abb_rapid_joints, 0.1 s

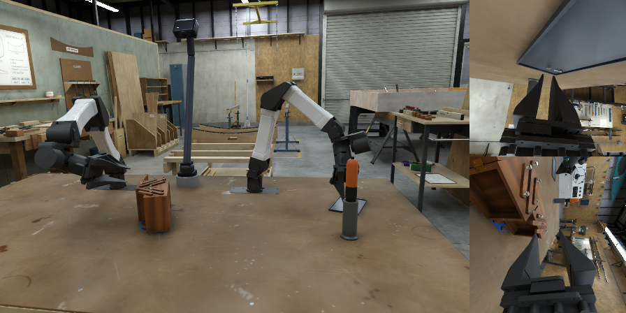R joints 12 37 72 54 19 12, 438 -50 166, -11 94 -31, -13 30 95, 40. L joints -74 13 116 33 49 -64, 238 628 33, 69 6 -72, -6 100 3, 16. Camera 1331 450 419, -96 -17 -21, -17 99 -3
T_ROB_R: MoveAbsJ [12.3,36.5,72.4,54.1,19.1,12.5], vmax, fine, tool0;
T_ROB_R: g_MoveTo 40.2;
T_ROB_L: MoveAbsJ [-74.1,13.0,115.6,32.6,49.4,-64.4], vmax, fine, tool0;
T_ROB_L: g_MoveTo 16.2;

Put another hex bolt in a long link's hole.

T_ROB_L: MoveAbsJ [-74.4,15.1,113.0,35.6,48.5,-68.8], vmax, fine, tool0;
